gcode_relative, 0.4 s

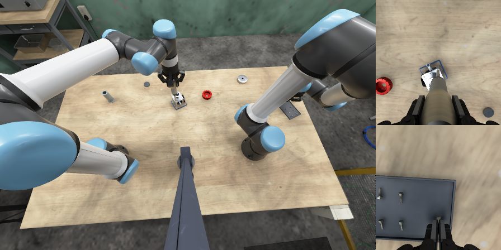R 380 -727 35, 0 1 -100, 91 42 0, 2. L 385 45 251, 1 0 -100, 0 100 0, 37. Camera -103 -4 839, 38 -2 -92, -6 -100 0

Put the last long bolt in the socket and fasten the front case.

T1 G91 G1 X10.6 Y52.0 Z23.8 A6.8 B3.2 C0.1 S0.0
T2 G91 G1 X0.2 Y-0.1 Z-0.4 A0.0 B0.0 C0.0 S27.8
